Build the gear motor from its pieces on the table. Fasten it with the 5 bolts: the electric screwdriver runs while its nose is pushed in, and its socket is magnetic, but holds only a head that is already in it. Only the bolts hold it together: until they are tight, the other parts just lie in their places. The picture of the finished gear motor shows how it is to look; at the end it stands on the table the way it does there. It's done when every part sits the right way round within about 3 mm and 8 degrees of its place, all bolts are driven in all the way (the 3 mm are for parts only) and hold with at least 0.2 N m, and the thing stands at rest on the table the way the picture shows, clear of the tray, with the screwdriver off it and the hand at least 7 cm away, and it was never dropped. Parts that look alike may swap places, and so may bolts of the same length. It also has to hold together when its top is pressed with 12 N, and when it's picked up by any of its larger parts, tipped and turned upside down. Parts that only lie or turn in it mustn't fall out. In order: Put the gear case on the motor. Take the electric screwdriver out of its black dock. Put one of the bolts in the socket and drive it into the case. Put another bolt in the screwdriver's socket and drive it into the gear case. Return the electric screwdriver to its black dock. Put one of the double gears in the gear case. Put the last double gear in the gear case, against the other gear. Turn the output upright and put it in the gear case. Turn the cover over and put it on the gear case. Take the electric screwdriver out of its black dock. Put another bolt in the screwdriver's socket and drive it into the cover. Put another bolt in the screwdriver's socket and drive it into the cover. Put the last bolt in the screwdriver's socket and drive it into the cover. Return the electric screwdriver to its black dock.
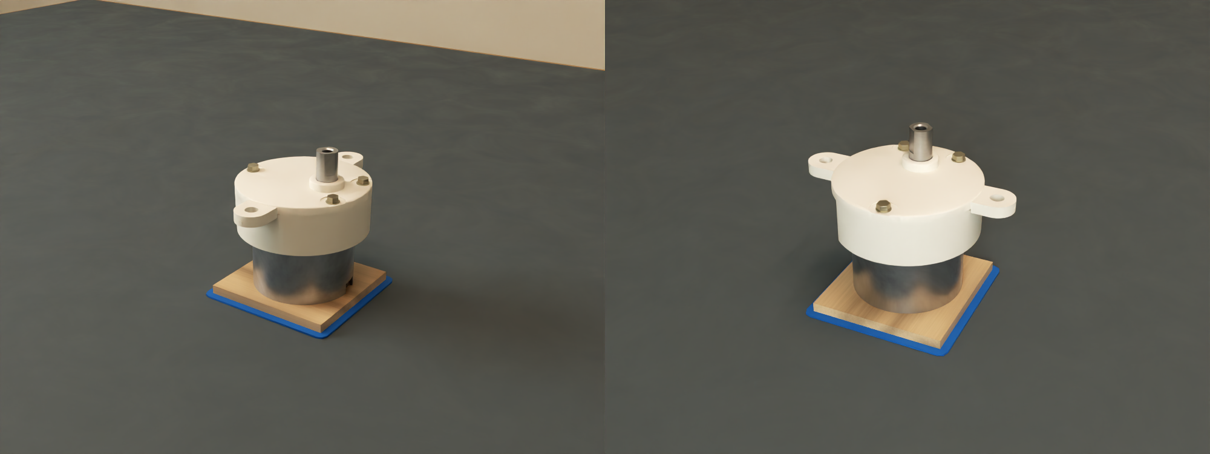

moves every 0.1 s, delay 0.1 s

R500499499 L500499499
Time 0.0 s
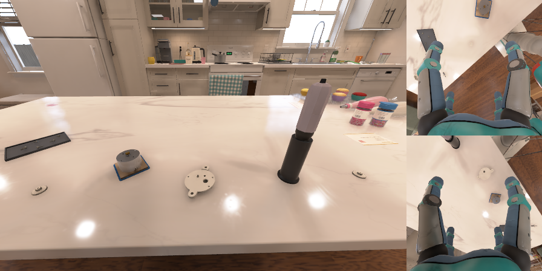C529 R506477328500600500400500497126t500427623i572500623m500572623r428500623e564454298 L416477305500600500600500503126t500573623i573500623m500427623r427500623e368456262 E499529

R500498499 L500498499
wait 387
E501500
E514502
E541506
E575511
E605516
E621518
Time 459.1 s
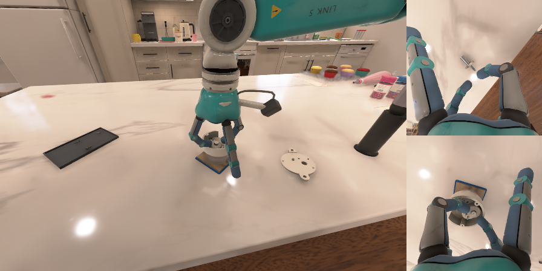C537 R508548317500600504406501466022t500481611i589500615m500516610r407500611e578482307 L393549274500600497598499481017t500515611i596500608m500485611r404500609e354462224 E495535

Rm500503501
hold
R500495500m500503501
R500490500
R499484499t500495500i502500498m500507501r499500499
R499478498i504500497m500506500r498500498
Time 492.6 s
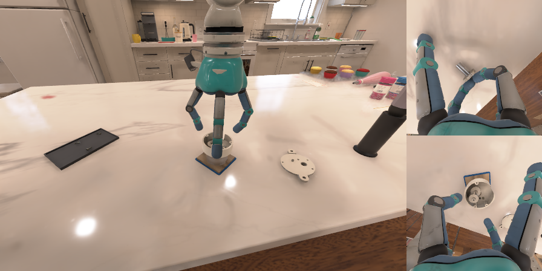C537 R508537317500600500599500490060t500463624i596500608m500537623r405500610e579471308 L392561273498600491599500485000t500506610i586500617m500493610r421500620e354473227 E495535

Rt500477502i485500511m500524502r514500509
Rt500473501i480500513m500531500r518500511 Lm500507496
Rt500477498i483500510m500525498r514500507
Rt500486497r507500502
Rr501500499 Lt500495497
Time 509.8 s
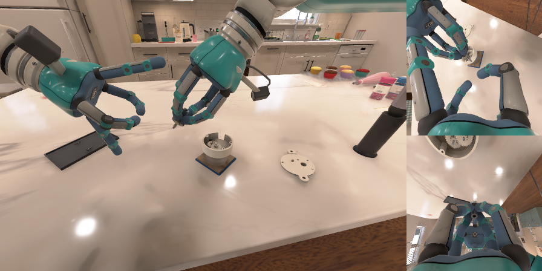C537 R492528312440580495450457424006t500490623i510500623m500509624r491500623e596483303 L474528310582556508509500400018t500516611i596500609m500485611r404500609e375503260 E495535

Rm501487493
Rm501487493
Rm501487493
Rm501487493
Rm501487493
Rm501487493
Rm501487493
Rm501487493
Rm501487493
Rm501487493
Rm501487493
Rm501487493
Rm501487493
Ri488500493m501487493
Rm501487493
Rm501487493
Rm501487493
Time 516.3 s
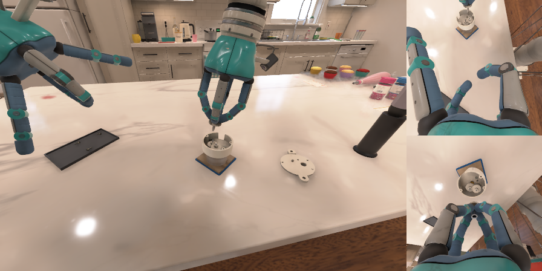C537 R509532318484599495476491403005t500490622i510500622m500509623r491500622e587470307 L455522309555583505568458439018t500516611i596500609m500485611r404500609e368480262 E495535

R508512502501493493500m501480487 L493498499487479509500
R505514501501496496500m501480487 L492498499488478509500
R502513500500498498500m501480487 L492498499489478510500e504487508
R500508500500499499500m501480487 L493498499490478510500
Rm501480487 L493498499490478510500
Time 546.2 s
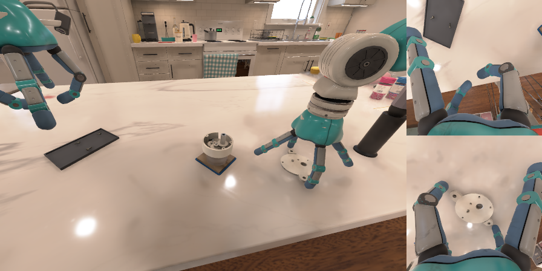C537 R557561316500600500481500402114t500436623i596500609m500563623r404500609e619477292 L441522308500600500577500564018t500516611i596500609m500485611r404500609e377468274 E495535

hold
hold
hold
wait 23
Rt500506500m500495500
hold
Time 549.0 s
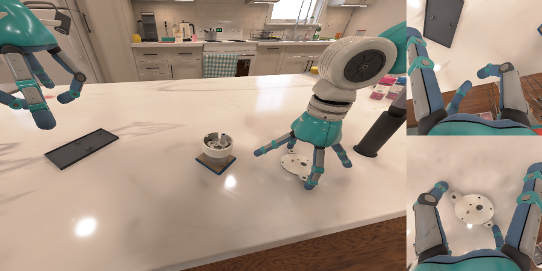C537 R557561316500600500481500402112t500438623i596500609m500562623r404500609e619478292 L441522308500600500577500564018t500516611i596500609m500485611r404500609e377468274 E495535

Rm500495500
Rm500495500
Rt500501500m500495500
Rt500498500m500498500
Rt500503501i498500501m500493501r501500501
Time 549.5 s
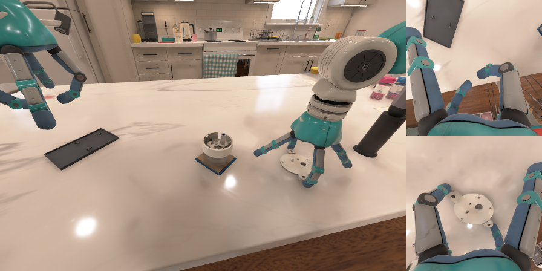C537 R557561316500600500481500402103t500441623i596500609m500557623r404500609e618478292 L441522308500600500577500564018t500516611i596500609m500485611r404500609e377468274 E495535

Rt500507501i495500504m500489501r504500504
Ri495500504m500489501r507500505
Rt500508500i495500504m500487500r506500505
Rt500508500i495500504r505500504
Ri494500504r506500504
Ri494500504
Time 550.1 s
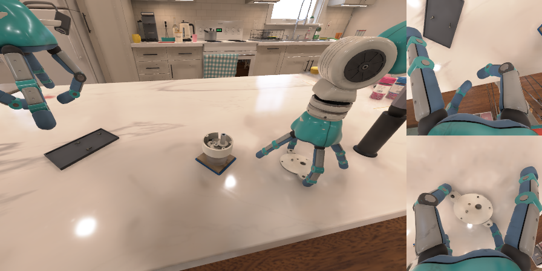C537 R557561316500600500481500402100t500442623i590500614m500555623r410500614e618478292 L441522308500600500577500564018t500516611i596500609m500485611r404500609e377468274 E495535

Ri494500504r504500503
Ri494500503r505500503
Ri494500503
Ri494500503r501500501
Rr501500501
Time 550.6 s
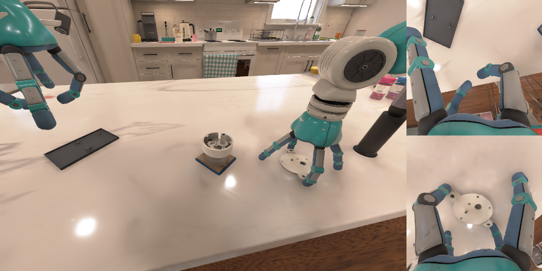C537 R557561316500600500481500402100t500441623i580500620m500555623r419500620e618478292 L441522308500600500577500564018t500516611i596500609m500485611r404500609e377468274 E495535

Ri496500502r501500500
Rr498500499
Rt500509501
hold
hold
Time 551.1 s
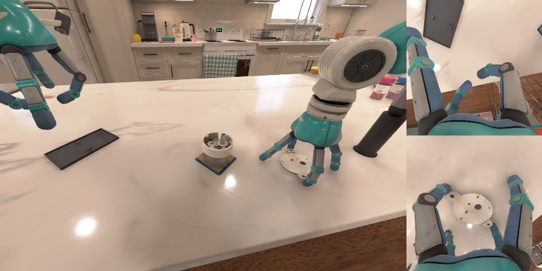C537 R557561316500600500481500402100t500441623i575500622m500555623r417500619e618478292 L441522308500600500577500564018t500516611i596500609m500485611r404500609e377468274 E495535

hold
hold
hold
hold
hold
hold
hold
hold
hold
hold
hold
hold
hold
hold
hold
hold
hold
hold
hold
hold
hold
hold
hold
hold
Rm500489500
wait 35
Lt500502502i499500501m500497502r501500501
Lt500514510i494500505m500486510r506500505
Lt500534514i485500510m500465514r515500510
Lt500545510i480500512m500451509r520500512
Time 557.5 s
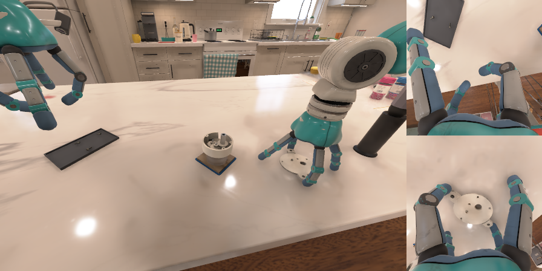C537 R557561316500600500481500402100t500442624i575500622m500555623r416500618e618478292 L441522308500600500577500564034t500524618i593500612m500477618r407500612e377468274 E495535

Lt500540502i483500509m500457502r517500509
Lt500525497
hold
Lt500504499i498500501r502500501
hold
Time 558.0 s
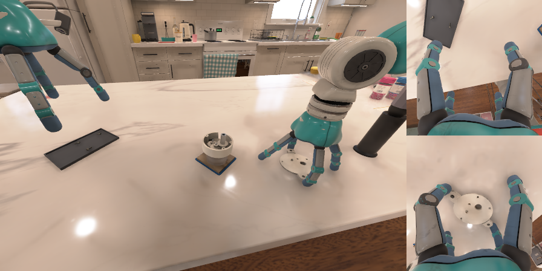C537 R557561316500600500481500402100t500442624i575500622m500555623r416500618e618478292 L441522308500600500577500564126t500572623i573500623m500428624r426500622e377468274 E495535

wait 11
Lt500498500i498500500m500501499r503500500
R500492499500499500500 L501498499500498498500t500497501i495500502m500504501r505500502
R499484499500498501500 L503498500500494494500t500492503i487500504m500512504r513500504
R496478499500496504500 L504498500499490491500t500487503i481500504m500518504r519500504
R491477497500492507500 L505498500498488489500t500486503i479500504m500520504r520500504
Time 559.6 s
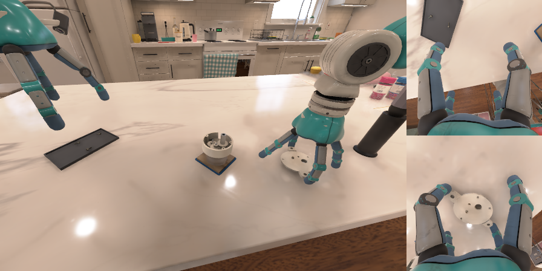C537 R557557316498600500483500401100t500442624i575500622m500555623r416500618e620475291 L442522308506600500572496569118t500567625i565500626m500435626r435500625e375469272 E495535

R488480498500488510500 L506498500498487488500t500491501i487500502m500513502r513500502
R486484498501487512500 L506498500498487488500t500494500i490500500m500510500r510500500
R487488499501487513500e507495495 L506498500498487488500t500497499i495500499r505500499
R486489499502486513500 L507498500497487488500t500512496i518500495m500483495r482500495e492503491
R486489499502486513500 L507498500496488488500
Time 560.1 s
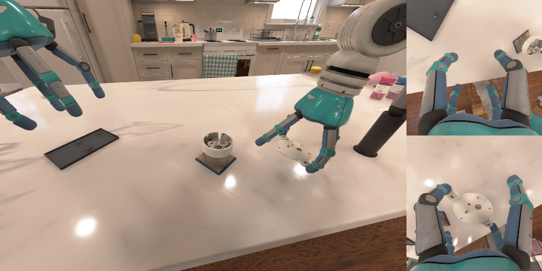C537 R550549315481598499503499400100t500442624i575500622m500555623r416500618e623472289 L445521309525597500554486583086t500553627i546500628m500454628r454500627e372472268 E495535

R486488499503487513500 L506496501495488488500t500508497i513500496m500487496r487500496
R487490500504487513500 L506498501494488488500t500503499i507500498m500493498r493500498
R486489500504487513500 L506499501494488488500t500498500i500500499m500500499r500500499
R486490499505488513500 L506499501494488488500t500500501i502500500m500498500r498500500
R486490499506488513500 L506498501493488488500t500499500i500500499m500500499r501500500
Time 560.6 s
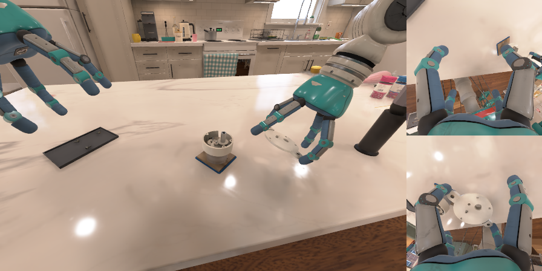C537 R542543315458591496528509404100t500442624i575500622m500555623r416500618e626472286 L449520309546589499530485594115t500565623i564500623m500436623r436500623e369474264 E495535

R487489498506488513500 L506498500493489487500i501500500m500499500r499500500
R487489499506488513500 L506498500493490488500t500499500i499500500m500501500r501500500
R486489499507489514500 L506498501492490488500
R486489499508489514500 L507498501491490488500t500499500r501500500
R486489499509490513500 L507499500491490488500t500496500i494500501m500505501r505500501
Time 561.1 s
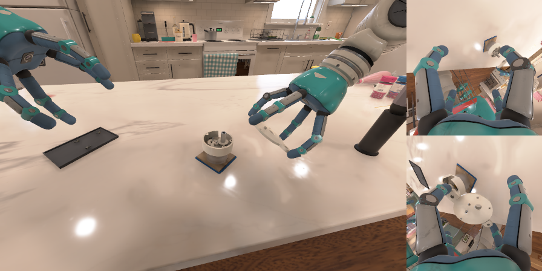C537 R534538315438579495543528414100t500442624i575500622m500555623r416500618e628477284 L453520310565576499508495600114t500564623i564500623m500436623r436500623e367479260 E495535

R486489498509490513500 L506499500490491488500t500491501i487500502m500513502r513500502
R486490498509490514500 L506498501490492488500t500487502i480500502m500520502r519500502
R486490499509491514500 L507498501490492488500t500488501i482500501m500519501r518500501
R485490499510492514500 L507498500489492488500t500506498i509500498m500491498r491500498
R485490499511492513500 L506498500489493488500t500508498i512500498m500488498r488500498
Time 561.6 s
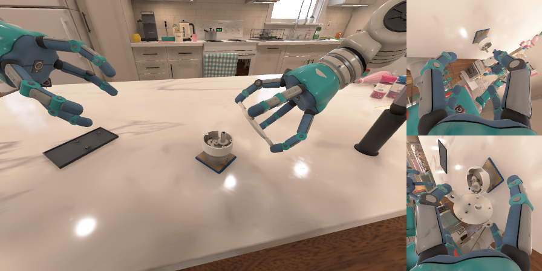C537 R526533315422562493548553430100t500442624i575500622m500555623r416500618e628485281 L457519311581559499492514599083t500551625i546500625m500454625r453500625e366486257 E495535

R486490499511492513500 L507499500489493488500t500509499i514500498m500486498r487500498
R486490499511493513500 L507499501488494488500t500501500i504500499m500496499r496500499
R486490499511494514500 L507498501488494488500t500501500i503500500m500497500r498500500
R486490499512495514500 L508498500488495488500t500499500i500500499m500500499r500500499
R486490498512495514500 L507499500488496488500i500500499
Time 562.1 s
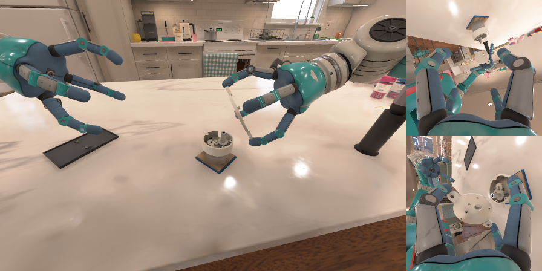C537 R517527315409540492538579451100t500442624i575500622m500555623r416500618e625500278 L461519311593537499485540590104t500559623i559500623m500441624r441500623e368496254 E495535

R486490497512495514500 L507499501487496488500t500499500i499500500m500501500r501500500
R486490497513496514500 L507499501487496488500
R485488497513497514500 L507499501487497488500t500499499i499500500m500501500
R484489498513498513500 L508498500487498488500t500499500i499500500m500501500r501500500
R482490499512498513500 L510498500487499488500t500499500i499500500m500501500
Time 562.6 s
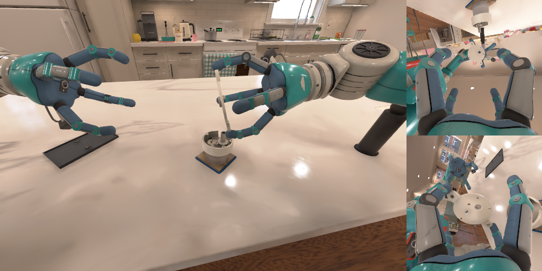C537 R510522313402519492521594472100t500442624i575500622m500555623r416500618e620512274 L465519312599517499490561578102t500558623i558500623m500442623r442500623e371503253 E495535

R477491498511499513500 L518498500489499490500t500497501i495500501m500505501r505500501
R470491498510500511500 L527499500490499492500t500499500i499500500m500501500r501500500
R471493497507500507500 L528498499494500494500
R476496497504500503500 L523498499
R486498498 L514498499t500501500m500499500
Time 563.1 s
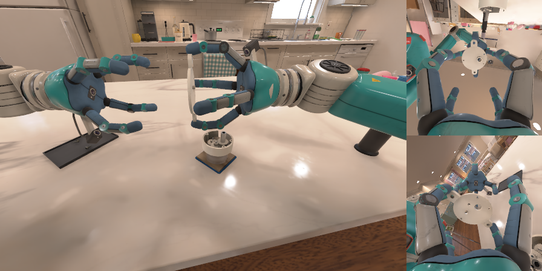C537 R496518313400501492501600491100t500442624i575500622m500555623r416500618e607524273 L476518312600499498501576565098t500556623i556500623m500444623r444500623e379512256 E495535

R495498499 Lr499500500
R499499499 L501498499
hold
hold
Rt500508500
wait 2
Rm500488501
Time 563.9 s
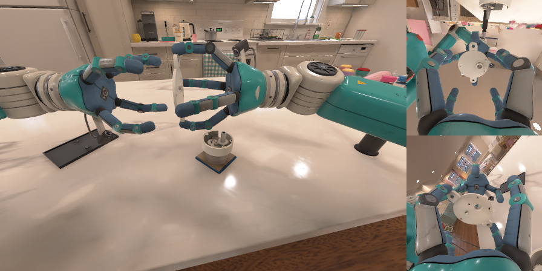C537 R493518312400500492501600492100t500442623i575500622m500556623r416500618e604524275 L479518312600499498502576565100t500557623i556500623m500443623r443500623e380513257 E495535

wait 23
L504498499
Rm500488500 L511498498
L517497497501500499500
L519497498
L517498499
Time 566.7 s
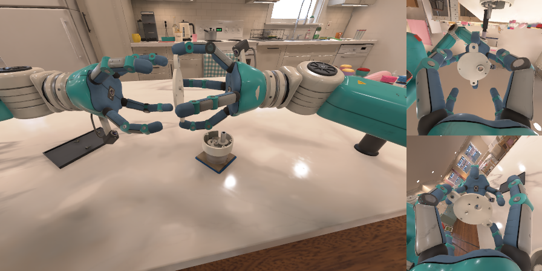C537 R493518312400500492501600492100t500442623i575500622m500555623r416500618e604524275 L484518312600499498502575566100t500557623i556500623m500443623r443500623e382514259 E495535

L511499499
L507499499
L505498499
L504498499
hold
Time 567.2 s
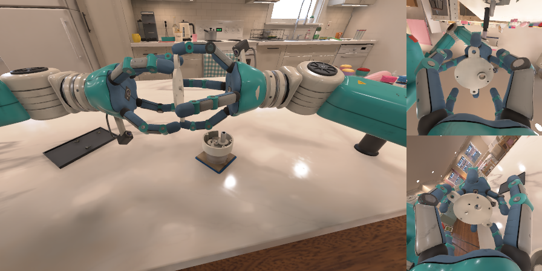C537 R493518312400500492501600492100t500442623i575500622m500555623r416500618e604524275 L489518312600498498502575566100t500557623i556500623m500443623r443500623e385515261 E495535

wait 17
Rt500508501
hold
hold
hold
hold
hold
hold
hold
hold
hold
Lt500494500i495500500m500505500r504500500
hold
Li495500500r505500500
Li495500500m500505500r505500500
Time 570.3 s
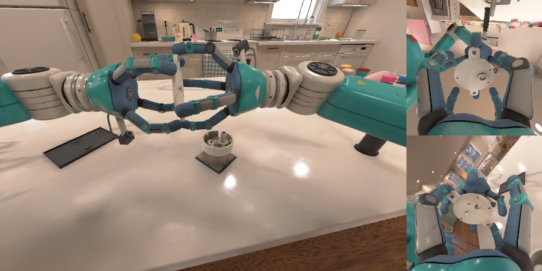C537 R493518312400500492501600492100t500442624i575500622m500555623r416500618e604524275 L490518312600498498502575566090t500551623i552500623m500448623r448500623e386515261 E495535

Li495500500m500505500r505500500
Lt500499500i495500500m500505500r505500500
Lt500497500i495500500m500505500r505500500
Lt500496500i495500500m500505500r505500500
Li495500500m500505500r505500500
Lt500497500i495500500m500505500r505500500
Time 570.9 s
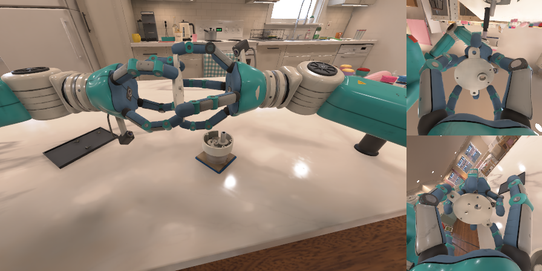C537 R493518312400500492501600492100t500442624i575500622m500555623r416500618e604524275 L490518312600498498502575566078t500548623i544500623m500456623r455500623e386515261 E495535

Lt500496500i495500500m500505500r505500500
Lt500495500i495500500m500505500r505500500
Lt500495500i500500501m500501500r501500500
Lt500495500i501500500m500499500
Lt500495500
Lt500499500i498500500m500502500r502500500
Lt500496499i492500499m500509499r508500499
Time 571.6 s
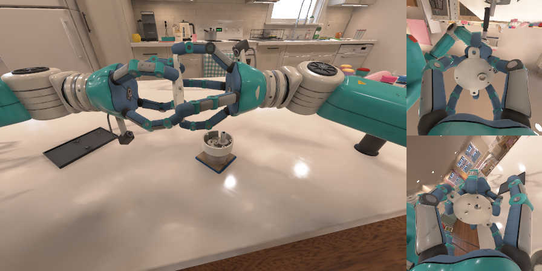C537 R493518312400500492501600492100t500442624i575500622m500555623r416500618e604524275 L490518312600498498502575566067t500540623i540500623m500459623r460500623e386515261 E495535

Lt500495499i490500498m500512498r510500498
hold
Lt500495499m500510498
Li492500499
Lm500509499
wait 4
Lr509499499
Lr509499499
Lr509499499
Lr509499499
Lr509499499
Lr509499499
Lr509499499
Li492499499r509499499
Li492499499r509499499
Li492499499m499509498r509499498
Li492499499m499509498r509499498
Li492499499m499509499r509499499
Li492499499m499509499r509499499
Li492499499m499509499r509499499
Li492499499m499510499r509499499
Li492499499m499510499r509499499
Li492499499m499509499r509499499
Li492499499m499509499r509499499
Li492499499m499509498r509499498
Li492499499m499510498r509499498
Li492499499m499510498r509499498
Li492499499m499509499r509499499
Li492499499m499509499r509499499
Li492499499m499509499r509499499
Li492499499m499510498r509499499
Li492499499m499510498r509499499
Li492499499m499510498r509499499
Li492499499m499509499r509499499
Rt500504500m500494500 Li492499499m499509499r509499499
Rt500501500m500500501 Li492499499m499509499r509499499
Rt500498500m500501500 Li492499499m499510498r509499498
Rt500497501m500502500 Li492499499m499510498r509499498
Rt500496501m500503500 Li492499499m499510498r509499498
Rt500494500i506500497m500509500r497500498 Li492499499m499509499r509499499
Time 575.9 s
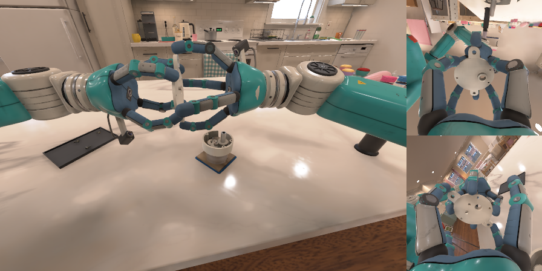C537 R493518312400500492501600492105t500439624i575500622m500558623r416500618e604524275 L490518312600498498502575566067t500540623i540500623m500460623r460500623e386515261 E495535

Ri513500493r495500496 Li492499499m499509499r509499499
Rt500498499i514500492r491500493 Li492499499m499509499r509499499
R505498499t500499499i513500491 Li492499499m499510499r509499499
R512498500i509500493 Li492499499m499510499r509499499
R520499501t500499500i507500495 Li492499499m499510499r509499499
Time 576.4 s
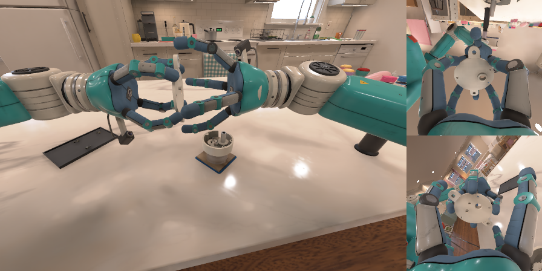C537 R495518313400500492501600492119t500434623i592500612m500566623r410500614e606524274 L490518312600498498502575566067t500540623i540500623m500460623r460500623e386515261 E495535

R527499502 Li492499499m499509498r509499499
R529499502 Li492499499m499509498r509499499
R524499501r497500497 Li492499499m499509498r509498498
R516499500 Li492499499m499509498r509498498
R507498500 Li492499499m499509499r509498499
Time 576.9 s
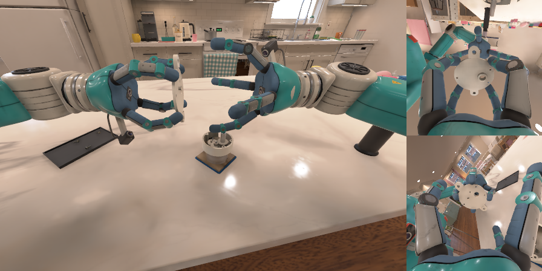C537 R508518314400500492501600492120t500433623i596500609m500566623r410500613e613523268 L490518312600498498502575566067t500540623i540500623m500460623r460500623e385515261 E495535

Rr496500497 Li492499499m499509499r509498499
Li492499499m499509499r509498499
Rr497500498 Li492499499m499510499r509498499
Rr497500497 Li492499499m499510499r509498499
Rr497500497 Li492499499m498510499r509498499
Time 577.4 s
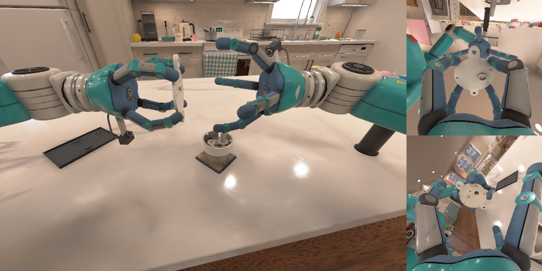C537 R508518314400500492501600492120t500433623i596500609m500566623r407500611e613523268 L490518312600498498502575566067t500540623i540500623m500460623r460500623e386515261 E495535

Li492499499m498509498r509498498
Li492499499m498509498r509498498
Li492499499m498509498r509498498
Li492499499m498509499r509498499
Li492499499m498509499r509498499
Li492499499m498509499r509498499
Li492499499m498510499r509498499
Li492499499m498510499r509498499
Li492499499m498510499r509498499
Li492499499m498509499r509498499
Li492499499m498509498r509498498
Li492499499m498510498r509498498
Li492499499m498510498r509498499
Li492499499m498509499r509498499
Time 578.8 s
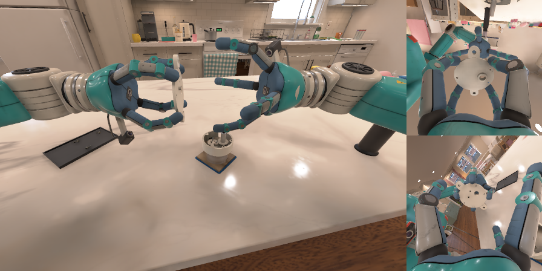C537 R508518314400500492501600492120t500433623i596500609m500566623r404500608e613523268 L490518312600498498502575566067t500540623i540500623m500460623r460500623e386515261 E495535

Li492499499m498509499r509498499
Li492499499m498509499r509498499
Li492499499m498510498r509498499
Li492499499m498510498r509498499
Li492499499m498510498r509498498
Li492499499m498509499r509498499
Li492499499m498509499r509498499
Li492499499m498509499r509498499
Li492499499m498510498r509498498
Li492499499m498510498r509498498
Li492499499m498510498r509498498
Li492499499m498509499r509498499
Li492499499m498509499r509498499
Li492499499m498509499r509498499
Li492499499m498510499r509498499
Li492499499m498510498r509498499
Rt500499500i498500502m500501500r503500502 Li492499499m498510498r509498499
Rt500497500i491500507m500503500r510500507 Li492499499m498509499r509498499
Rt500495500i483500512m500505500r517500512 Li492499499m498509499r509498499
Rt500495500i480500512m500505500r519500512 Li492499499m498509499r509498499
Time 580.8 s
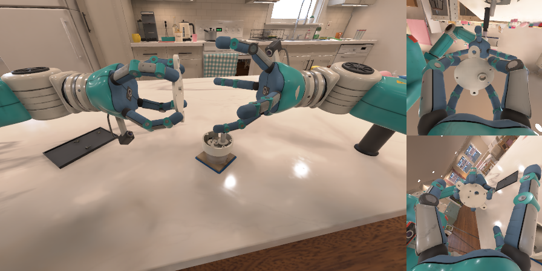C537 R508518314400500492501600492124t500431623i591500613m500569623r410500613e613523268 L490518312600498498502575566067t500540623i540500623m500460623r460500623e386515261 E495535

Ri485500508r515500508 Li492499499m498510498r509498498
Ri491500504 Li492499499m498510498r509498498
Li492499499m498510498r509498498
Rr501500501 Li492499499m498509499r509498499
Li492499499m498509499r509498499
Li492499499m498509499r509498499
Li492499499m498510498r509498499
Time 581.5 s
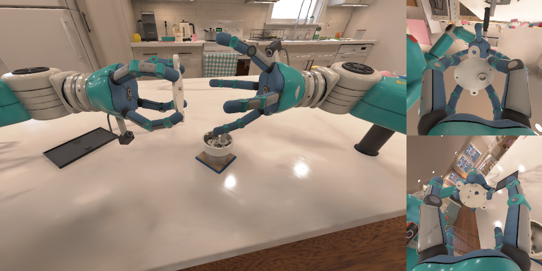C537 R508518314400500492501600492126t500427623i573500623m500573623r427500623e613523268 L490518312600498498502575566067t500540623i540500623m500460623r460500623e386515261 E495535

Li492499499m498510498r509498499
Li492499499m498510499r509498499
Li492499499m498509499r509498499
Li492499499m498509499r509498499
Li492499499m498510498r509498498
Li492498499m498510498r509498498
Li492498499m498510498r509498498
Li492499499m498509499r509498499
Li492499499m498509499r509498499
L500498500501500500500t500494499i490498498m498511498r511498498
R503496500499500496500 L501499501506500504500t500490498i485498497m498516496r515498497
R506494500498500491500 L504499501512500508500i485498497m498517496r516498497
R508492501497500487500 L505499501517501511500i485498497m498516497r516498497
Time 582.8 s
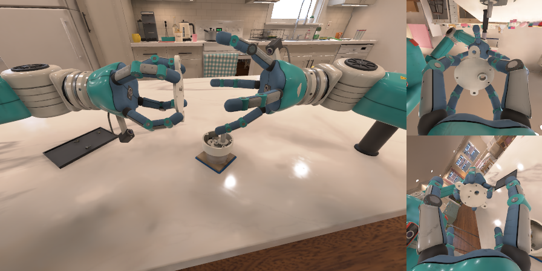C537 R509518314401506492507599490126t500427623i573500623m500573623r427500623e616519270 L491518312600504498498569572066t500540623i540500623m500460623r460500623e385512263 E495535

R510490502496500484500 L506500502520502513500t500490498i485498497m498516497r516498497
R511490502496501482500 L507501502522503514500i485498497m498516497r516498497
R512490502496502481500 L507501502523505515500i485498497m498516497r516498497
R512490502496502481500 L506501502522506515500i485498497m498516497r516498497
R512489503496502481500 L506500503522507515500i485498497m498516497r516498497
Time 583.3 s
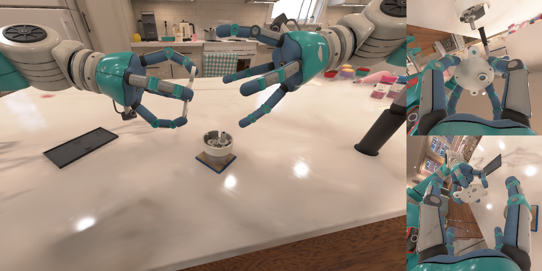C537 R515514315406534492535592483126t500427623i573500623m500573623r427500623e624502278 L494520313596528498491537592066t500540623i540500623m500460623r460500623e384503270 E495535

R512490502496503481500 L506500503521508515500i485498497m498516497r516498497
R511490502496503481500 L507500502521509515500i485498497m498516497r516498497
R511489502496503481500 L507501501520511515500i485498497m498516497r516498497
R512489503497504481500 L507501502519512515500i485498497m498516497r516498497
R512490503497505481500 L507501503519512515500i485498497m498516497r516498497
